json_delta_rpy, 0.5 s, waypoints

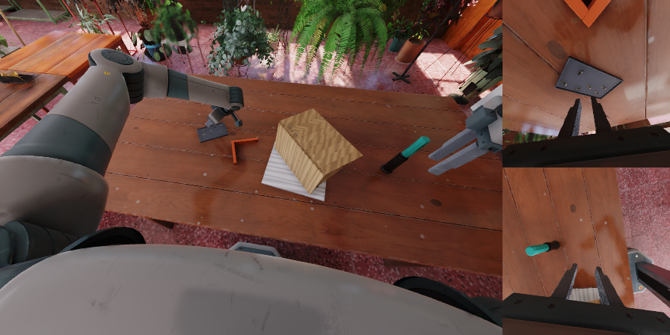R 453 -459 258, 0 0 -100, -93 36 0, 44. L 722 308 52, 26 59 -76, -92 39 0, 24. Base. Camera 124 8 645, 52 8 -85, 15 -99 0

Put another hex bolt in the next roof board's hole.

{"right": {"position": {"x": 0.3, "y": 0.2, "z": -0.2}, "rotation": {"roll": -0.1, "pitch": 0.0, "yaw": 0.0}}, "left": {"position": {"x": 9.1, "y": -6.7, "z": -4.0}, "rotation": {"roll": 6.6, "pitch": -2.6, "yaw": -42.9}}, "base": {"forward": 0.1, "left": -0.3, "turn_left": 0.0}}
